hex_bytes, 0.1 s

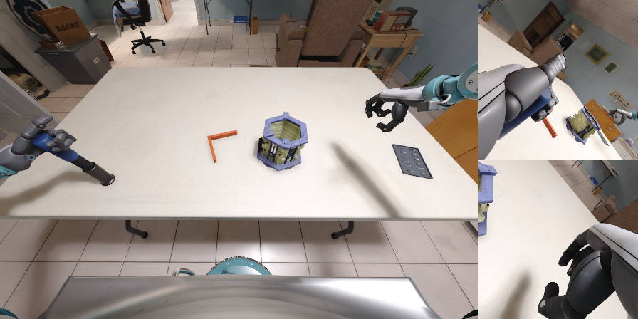R 405 333 367, 0 100 -1, -16 1 99, 17, tips 17 25 107, 17 70 108, 6 44 74. L -425 304 244, 98 0 -19, -19 0 -98, 0, tips 66 -95 79, 22 -48 82, 5 -46 81. Base. Head 0 55. Camera 523, 0 82 57, 100 0 0

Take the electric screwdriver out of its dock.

800800800800800800D3580080D8008007F2801800800800800800800800800800FFF800800800800800800800800800800800800800800
